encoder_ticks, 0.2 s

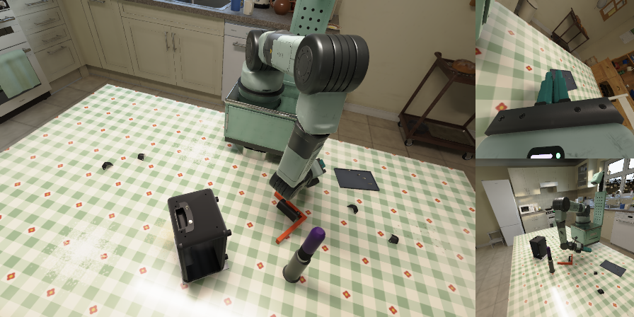R joints -27 67 0 119 58 69 -62, 132 234 93, -83 47 -31, 5 60 80, 6. Camera 764 76 651, -70 -14 -70, -28 95 9
1745,2811,2049,3401,2706,2831,1344,6

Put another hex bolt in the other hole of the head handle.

1816,2828,2031,3442,2766,2845,1377,0
